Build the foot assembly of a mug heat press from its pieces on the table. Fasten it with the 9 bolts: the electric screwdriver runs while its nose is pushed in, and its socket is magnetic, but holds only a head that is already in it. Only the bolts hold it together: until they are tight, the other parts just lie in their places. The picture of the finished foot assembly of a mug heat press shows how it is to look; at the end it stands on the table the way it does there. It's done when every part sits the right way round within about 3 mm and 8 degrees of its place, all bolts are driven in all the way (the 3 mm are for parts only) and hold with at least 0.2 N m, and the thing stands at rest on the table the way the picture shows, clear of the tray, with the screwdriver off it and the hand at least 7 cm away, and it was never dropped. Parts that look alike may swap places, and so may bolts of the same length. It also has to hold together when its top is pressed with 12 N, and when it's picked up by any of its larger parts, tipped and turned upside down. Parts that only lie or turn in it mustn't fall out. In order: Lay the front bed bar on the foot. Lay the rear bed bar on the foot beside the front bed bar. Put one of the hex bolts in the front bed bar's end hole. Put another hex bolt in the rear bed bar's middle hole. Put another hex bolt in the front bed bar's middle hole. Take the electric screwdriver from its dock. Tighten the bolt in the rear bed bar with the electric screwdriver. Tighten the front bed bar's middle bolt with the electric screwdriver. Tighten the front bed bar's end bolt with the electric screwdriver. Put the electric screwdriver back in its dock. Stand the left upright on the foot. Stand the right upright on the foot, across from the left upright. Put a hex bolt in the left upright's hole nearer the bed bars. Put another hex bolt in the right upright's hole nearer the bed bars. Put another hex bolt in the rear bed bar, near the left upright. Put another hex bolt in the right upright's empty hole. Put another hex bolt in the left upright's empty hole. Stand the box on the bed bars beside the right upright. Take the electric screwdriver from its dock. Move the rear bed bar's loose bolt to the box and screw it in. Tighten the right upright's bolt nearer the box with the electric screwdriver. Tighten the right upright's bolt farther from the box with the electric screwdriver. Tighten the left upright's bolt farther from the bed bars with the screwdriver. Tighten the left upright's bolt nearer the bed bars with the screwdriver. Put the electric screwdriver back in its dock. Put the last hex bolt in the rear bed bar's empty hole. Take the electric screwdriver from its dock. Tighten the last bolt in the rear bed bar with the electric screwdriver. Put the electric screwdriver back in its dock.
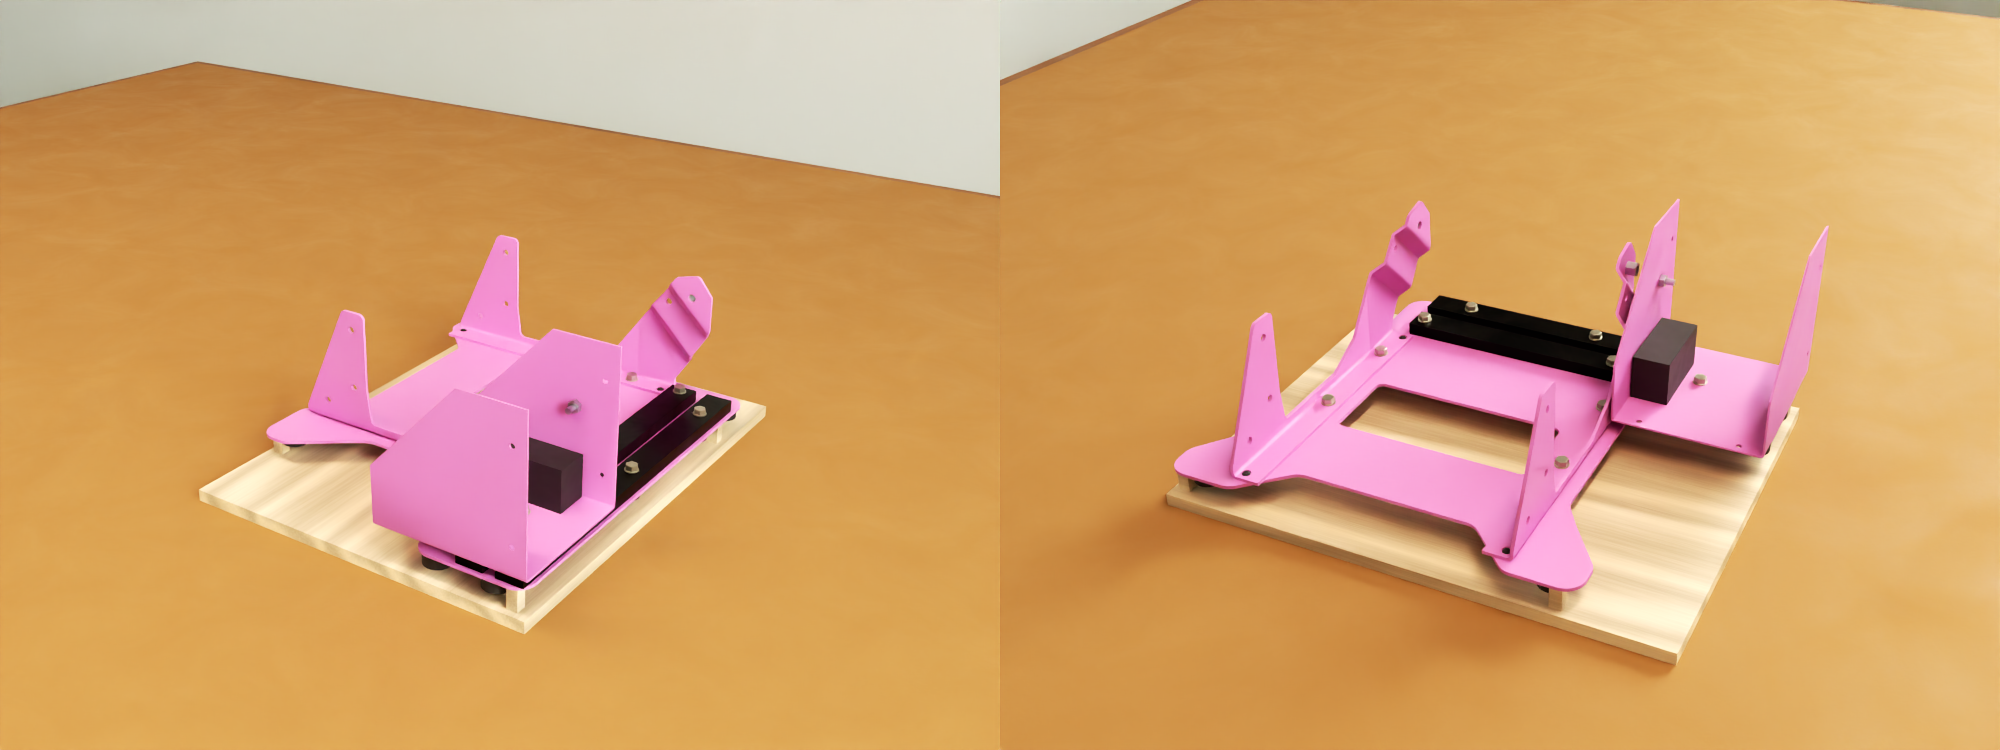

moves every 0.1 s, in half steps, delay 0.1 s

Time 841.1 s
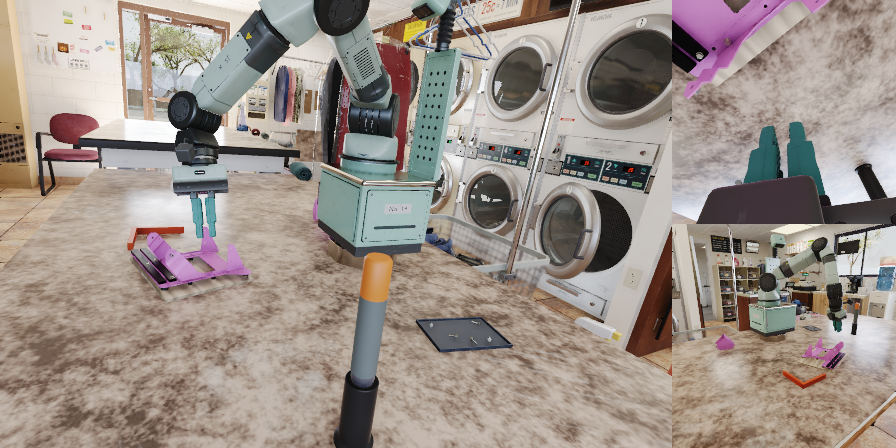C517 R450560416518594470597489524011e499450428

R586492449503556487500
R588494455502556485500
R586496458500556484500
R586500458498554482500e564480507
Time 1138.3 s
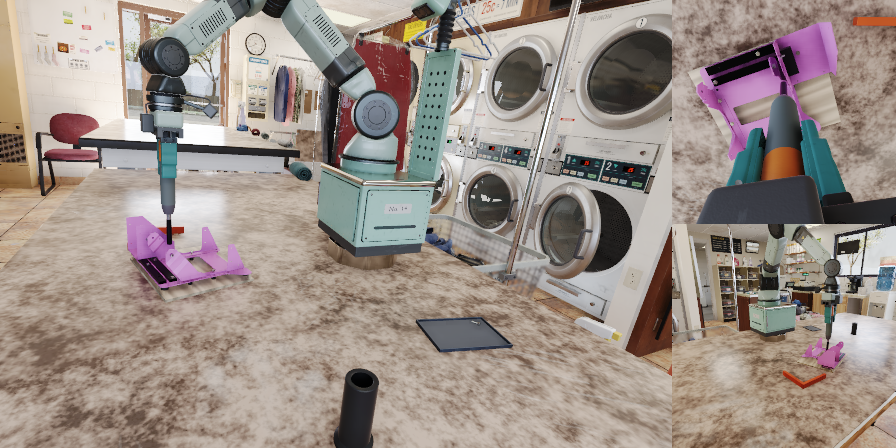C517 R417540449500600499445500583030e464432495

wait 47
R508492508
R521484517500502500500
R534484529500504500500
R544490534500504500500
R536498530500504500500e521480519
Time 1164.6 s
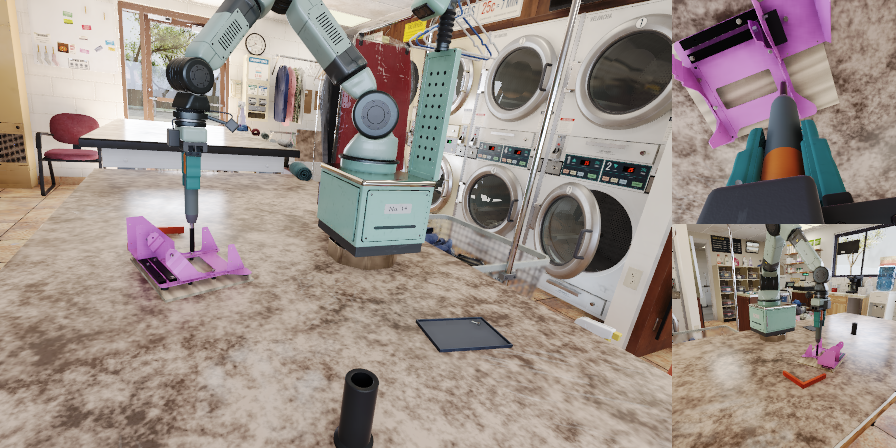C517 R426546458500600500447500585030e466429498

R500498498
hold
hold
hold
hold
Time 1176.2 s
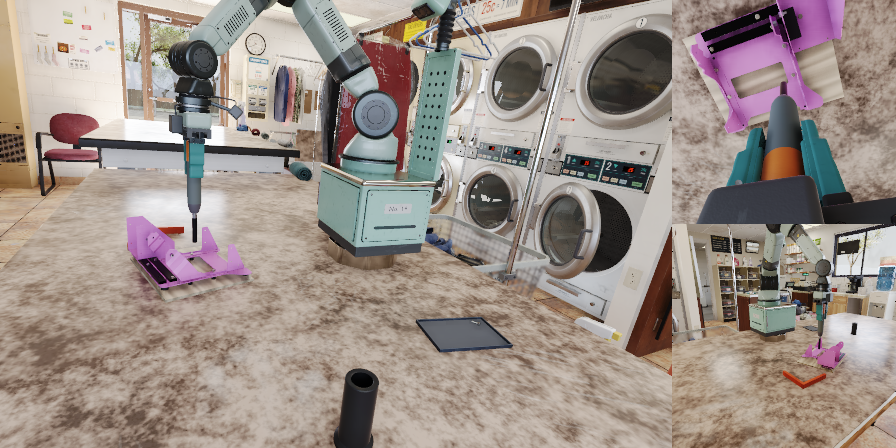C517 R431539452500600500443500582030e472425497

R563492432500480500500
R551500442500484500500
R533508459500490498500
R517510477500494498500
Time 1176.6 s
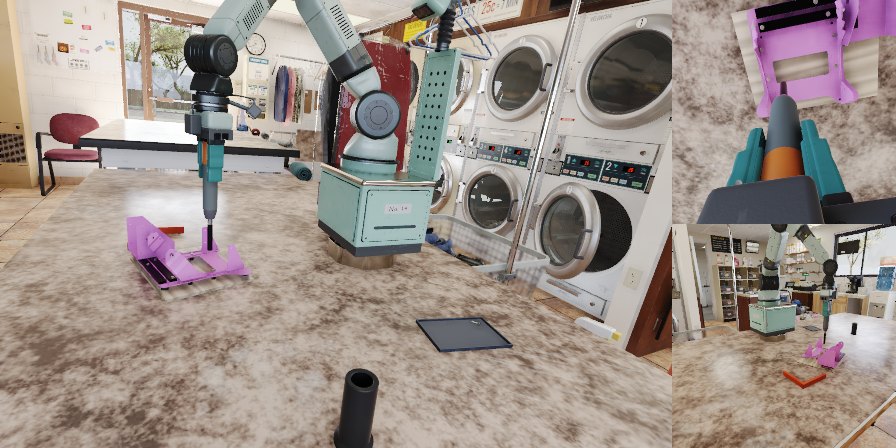C517 R443538439499600500432499574030e475423490

R506504490
hold
hold
hold
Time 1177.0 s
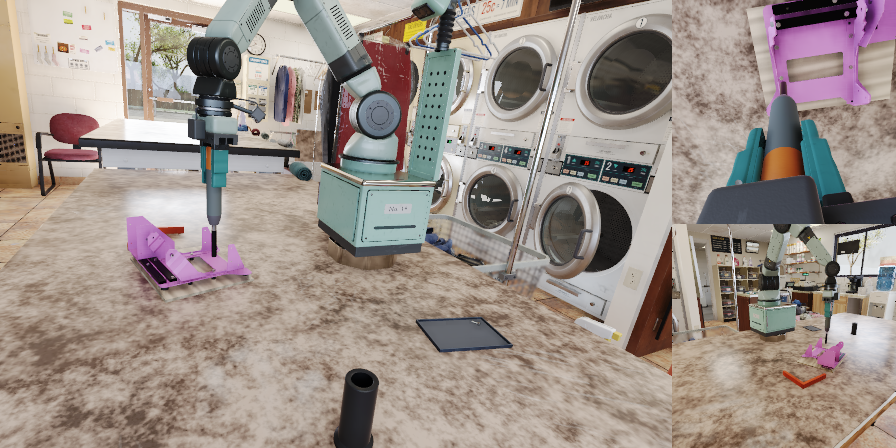C517 R446539436500600500431500572030e474424488

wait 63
R500500500
R502504500
R502506500
R501508498
R501510498
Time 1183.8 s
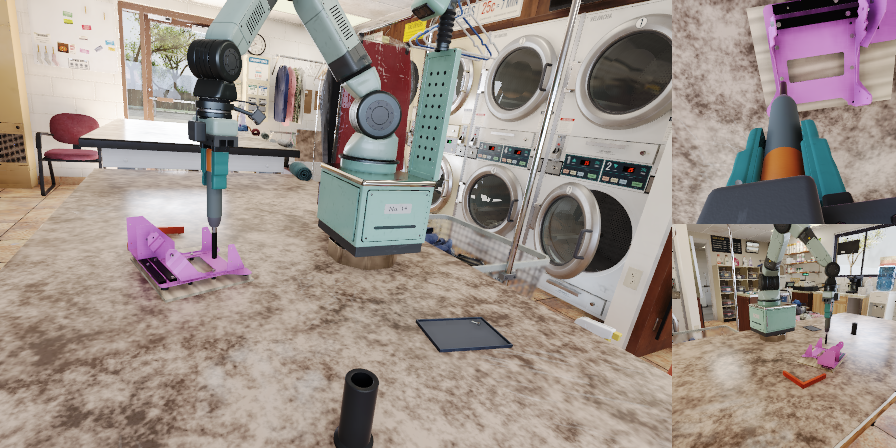C517 R446540436500600500431500572030e474425487

R502510500
R500510502
R500510500
R500510500
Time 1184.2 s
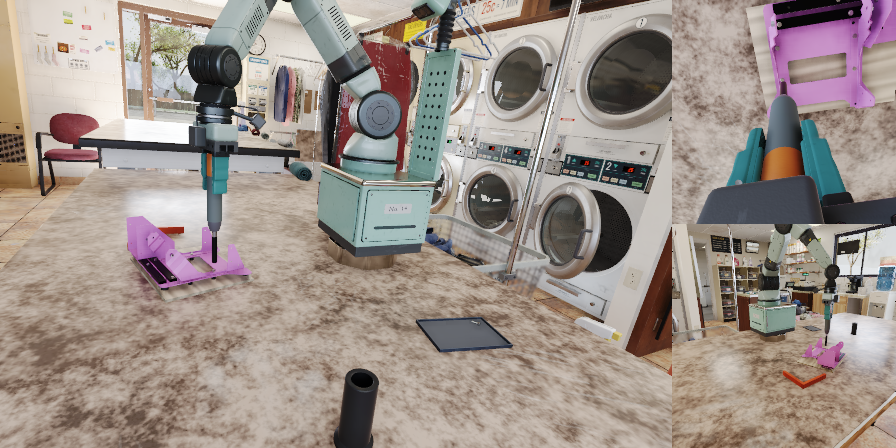C517 R446543436500600500431500572030e473426486

R500510498
R498510499
R500508498
R500506500
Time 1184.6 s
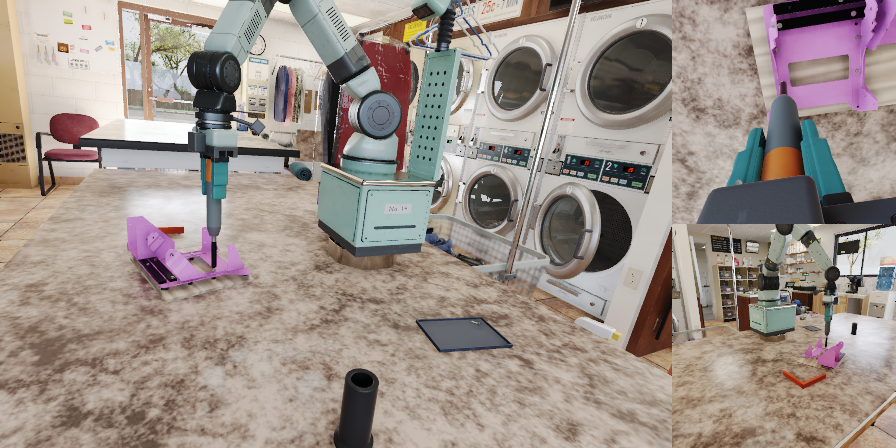C517 R446545435500600500431500572030e471427485

R500504500
R500504500
R500504500
R500506500
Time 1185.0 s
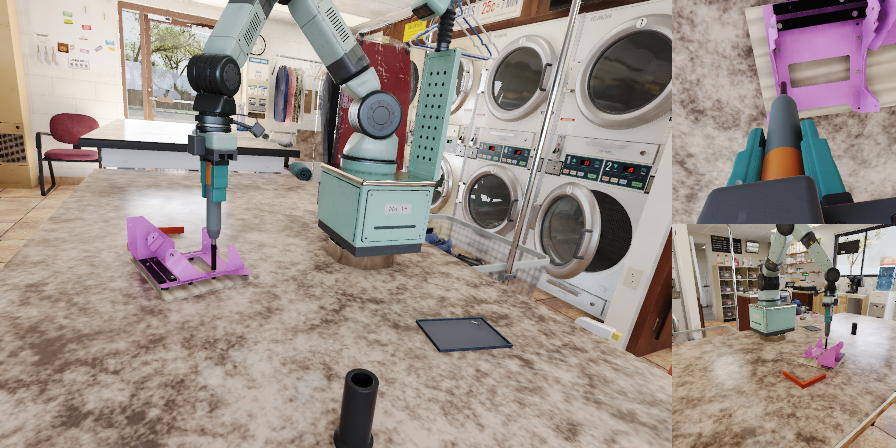C517 R446546435500600500431500572030e471428485

R500508500
R500510500
R500510500
hold
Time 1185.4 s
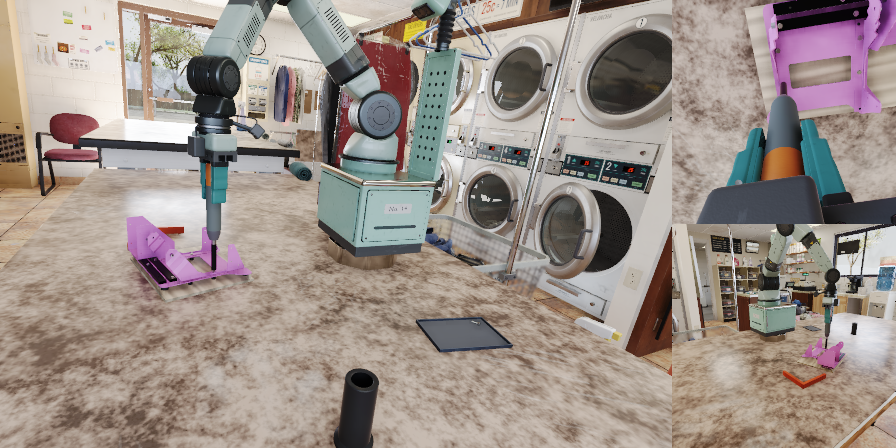C517 R446547435500600500431500572030e470428484

hold
R500506502
hold
hold
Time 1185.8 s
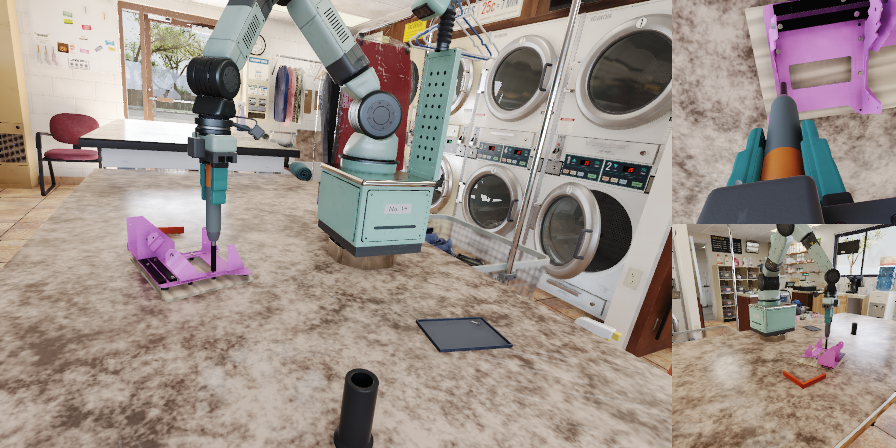C517 R446548435500600500431500572030e470428484

R500508500
hold
hold
hold
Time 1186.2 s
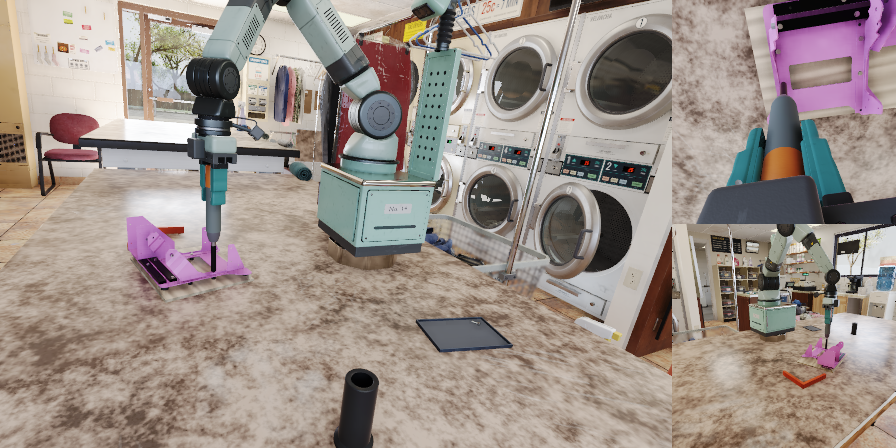C517 R446548435500600500431500572030e470428484

hold
hold
hold
hold
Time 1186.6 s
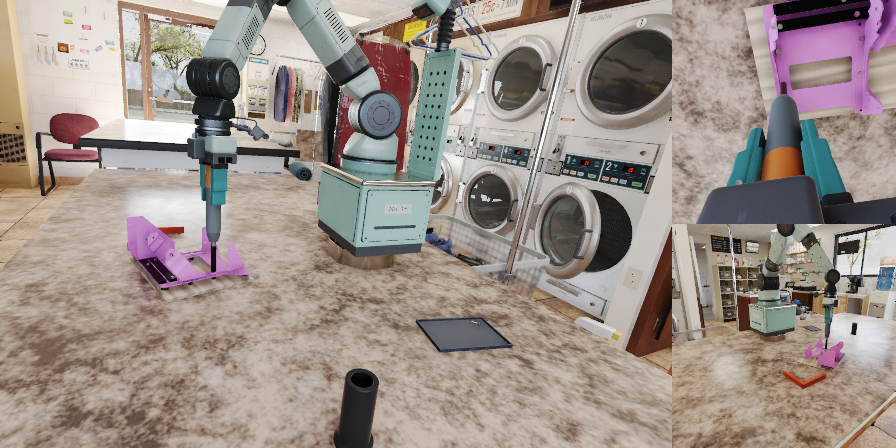C517 R446548435500600500431500572030e470428484

R502506500
hold
hold
R500506502
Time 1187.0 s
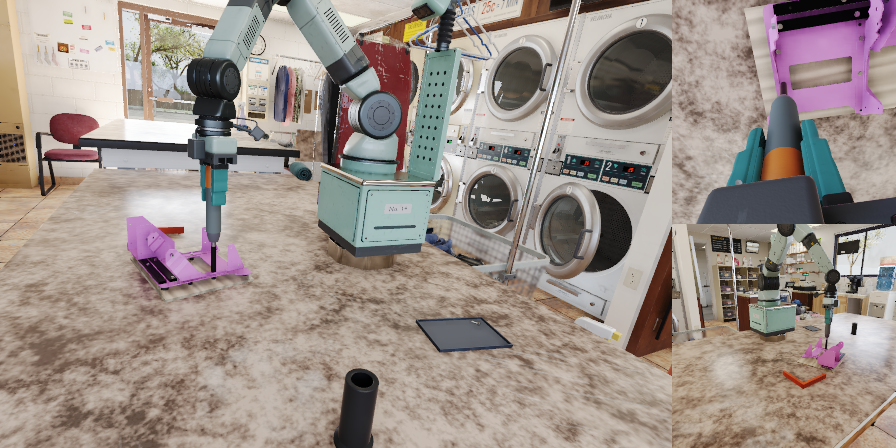C517 R446548435500600500431500572030e470428484

R500508502
hold
hold
R500506500
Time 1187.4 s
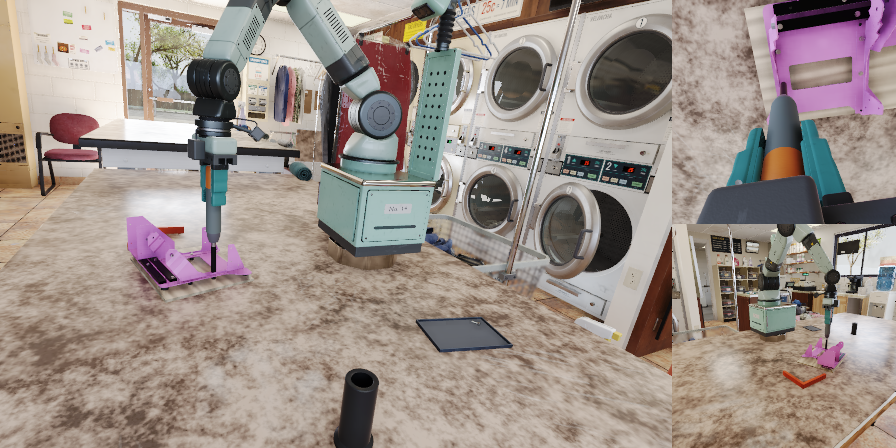C517 R446548435500600500431500572030e470429484

R500508500
hold
R500508500
hold
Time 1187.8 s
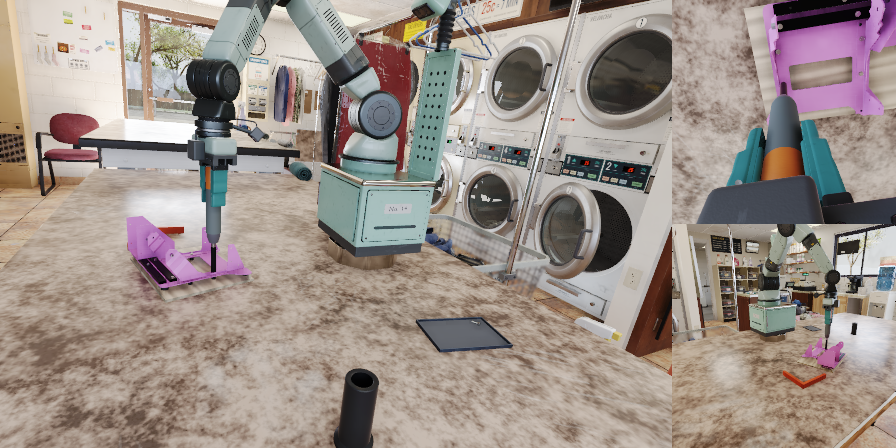C517 R446549435500600500431500572030e470429483

hold
hold
hold
hold
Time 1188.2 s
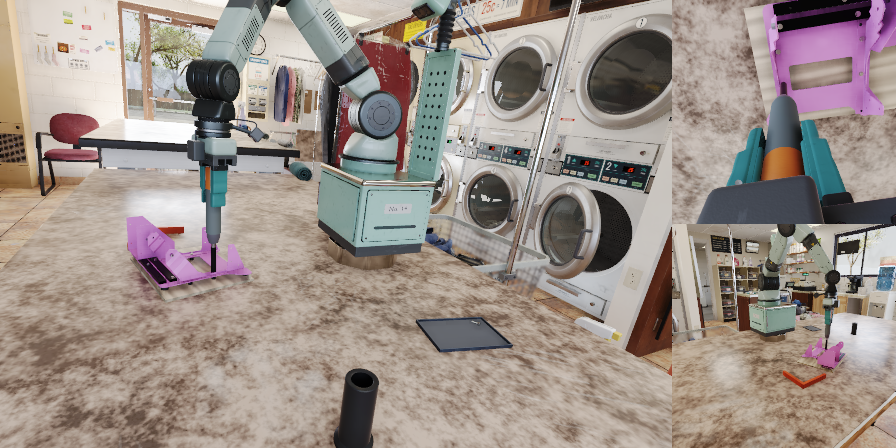C517 R446549435500600500431500572030e469429483

R500508502
hold
hold
R498506500
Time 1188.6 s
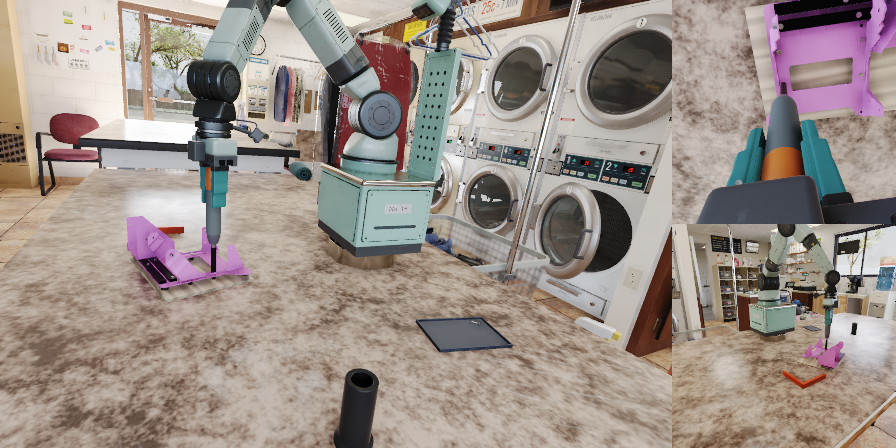C517 R446549435500600500430500571030e469429483

hold
hold
hold
hold
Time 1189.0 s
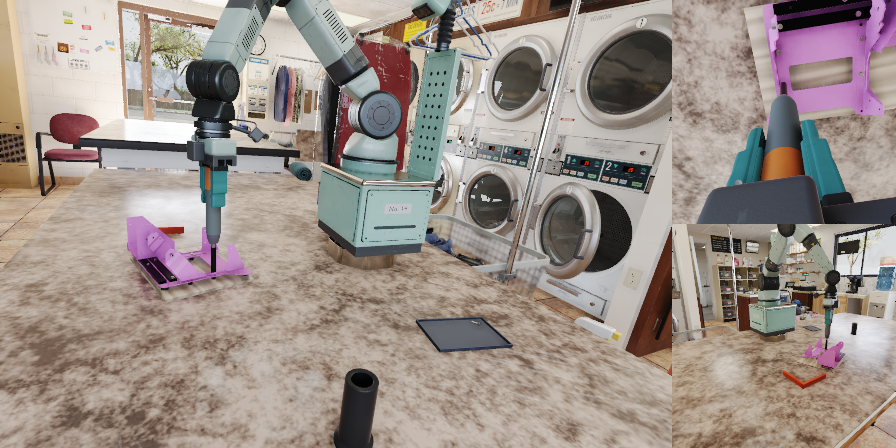C517 R446549435500600500431500572030e469429483

hold
hold
hold
R500488500
R502450500
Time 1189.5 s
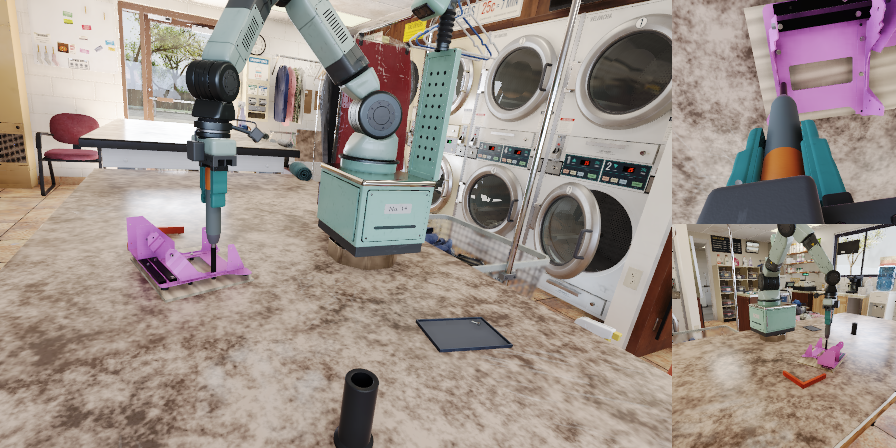C517 R446549435500600500431500572030e469429483

R502436500
R502454500e518482520
hold
R500498500
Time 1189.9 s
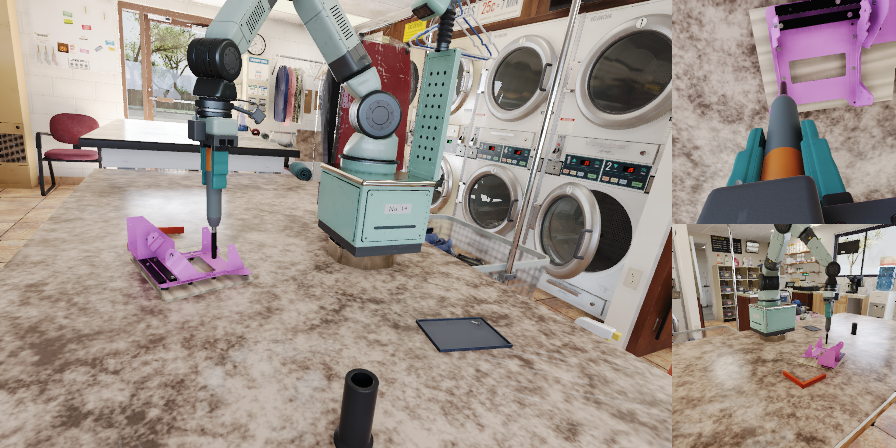C517 R446539435500600500431500572030e474425487

hold
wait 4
R497496497
R484490487
R474486478
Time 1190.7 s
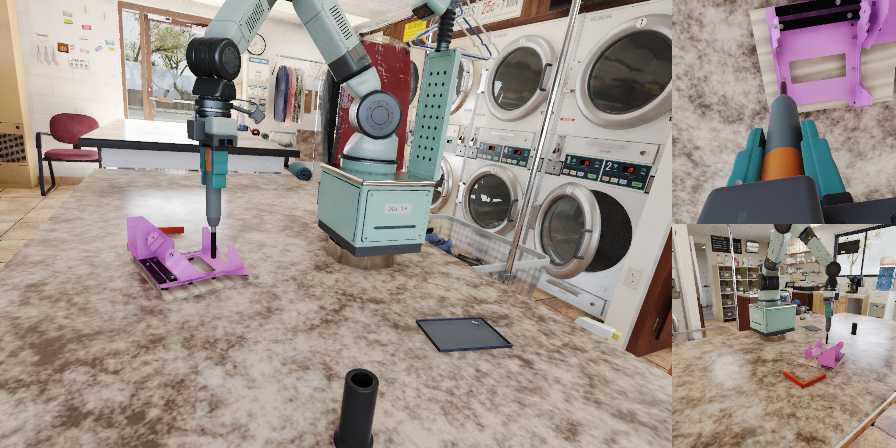C517 R446539434500600500431500572030e473425487

R464488472
R462492470500498502500
R469502475
R481506482
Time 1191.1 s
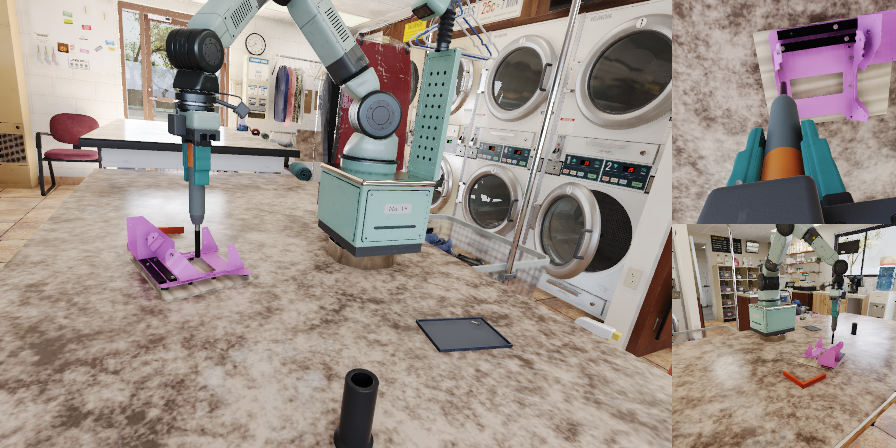C517 R438538429500600500430500571030e470428485

R492506492
R497500497
hold
hold
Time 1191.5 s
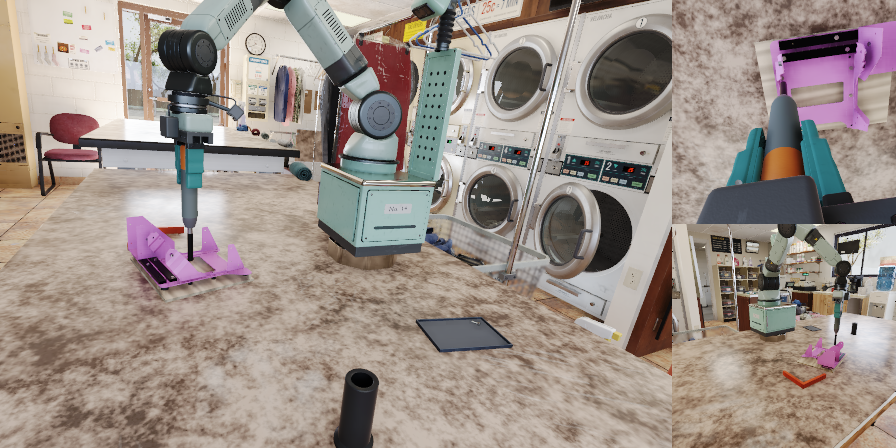C517 R437539427499600500430499571030e468430483

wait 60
R500502500
R498504499
R498508499
R500510498
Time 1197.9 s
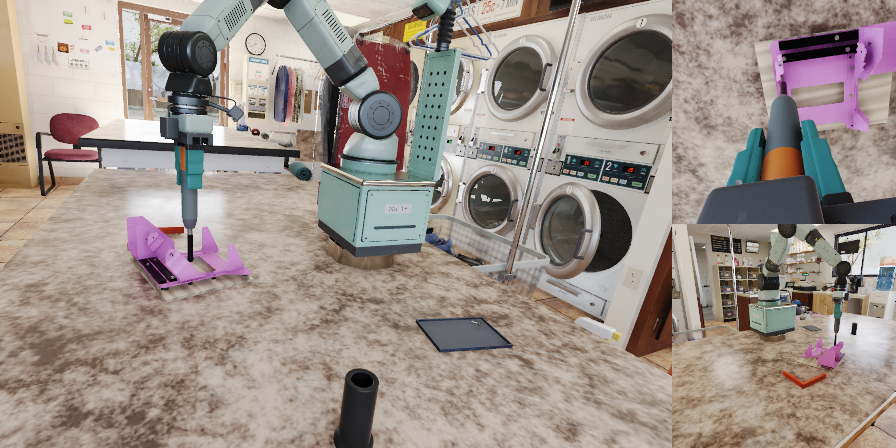C517 R437539427499600500430499571030e468430483

R500510500
R500508500
R500508498
R501510498
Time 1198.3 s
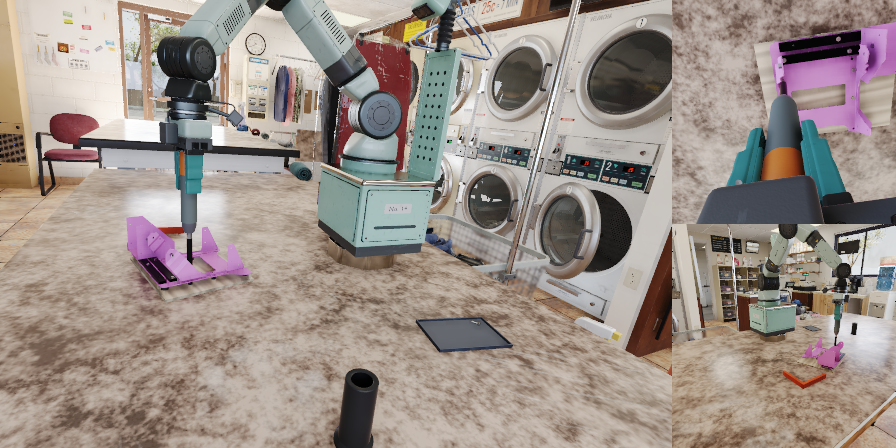C517 R436542427499600500430500571030e467431482

R501510498
R500510500
R500508500
R500508498
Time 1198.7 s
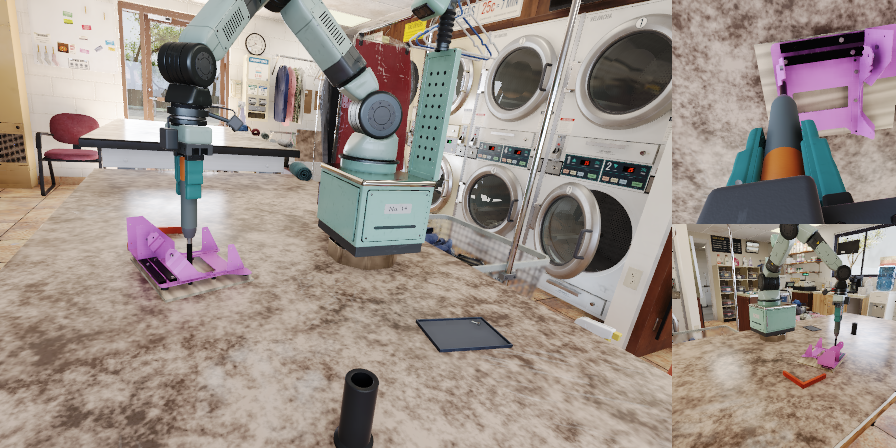C517 R436544426499600500430499571030e466433481

R500508498
R500506500
R500506502
R500506500
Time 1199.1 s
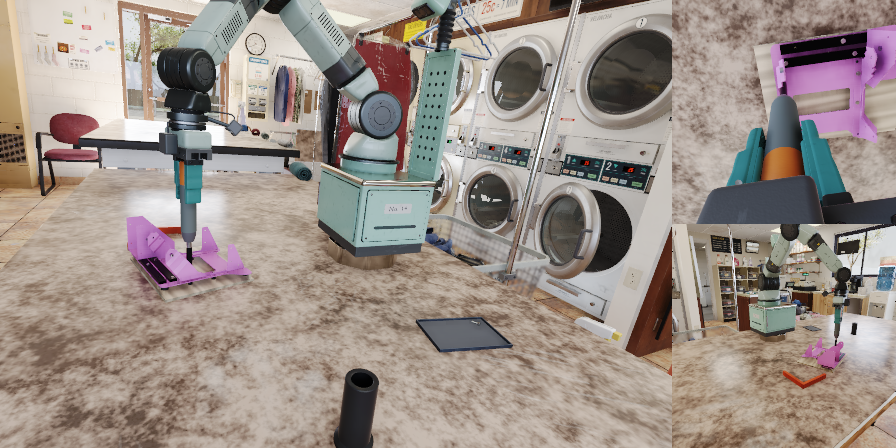C517 R436546426499600500430499571030e465434480

R500508500
R500510502
R500510502
R500510502
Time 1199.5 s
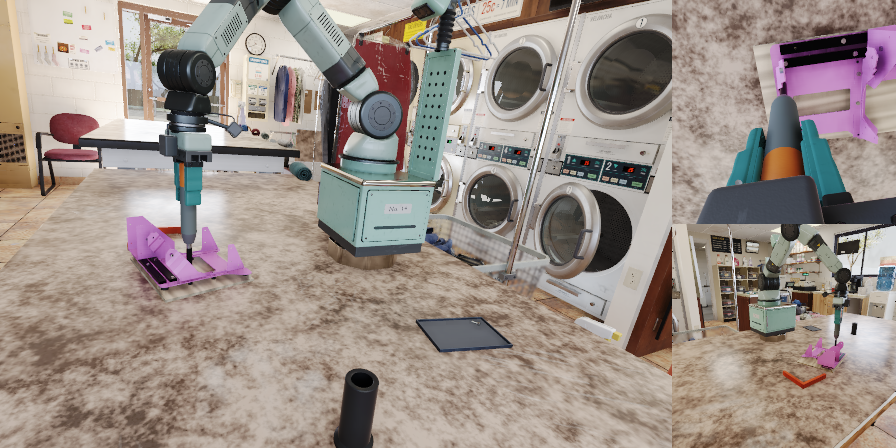C517 R436547426499600500430499571030e465434480

R502510500
hold
R498510500496500501500
hold
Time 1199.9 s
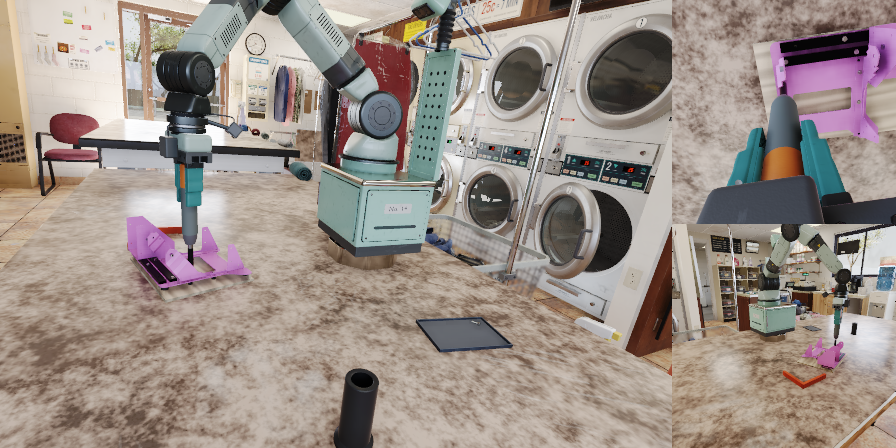C517 R436547426500600501430499571030e465434480

hold
hold
hold
R502506500
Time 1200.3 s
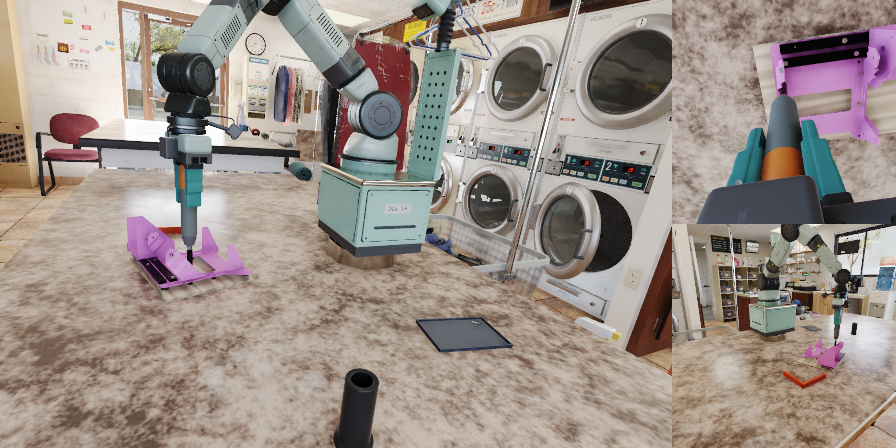C517 R436548426500600500430500571030e465434480

hold
hold
hold
R500506500
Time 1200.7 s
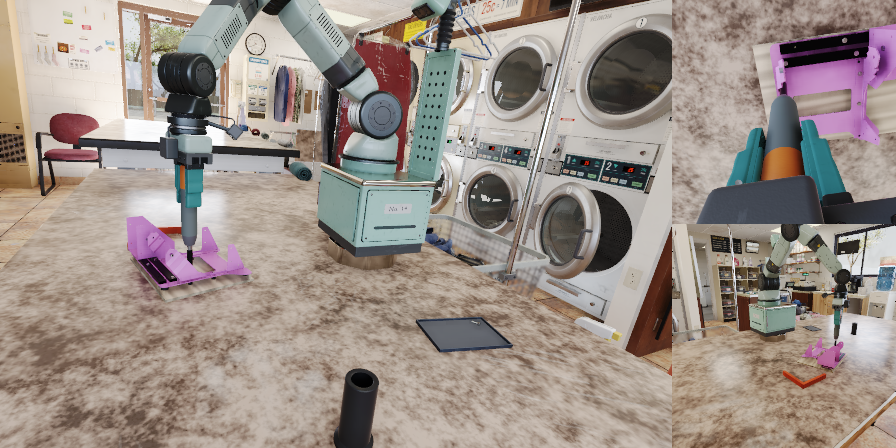C517 R437548426500600500430500571030e465434480

R500508500
hold
hold
hold
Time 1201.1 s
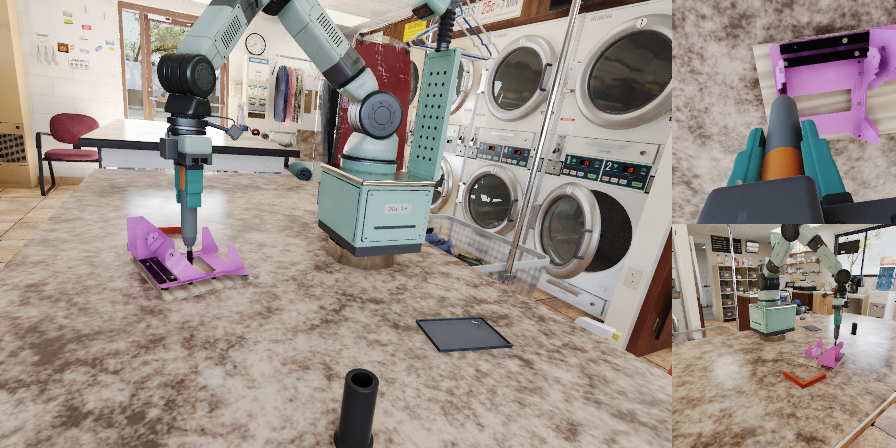C517 R436548426500600500430500571030e465435480

hold
hold
hold
R500508500
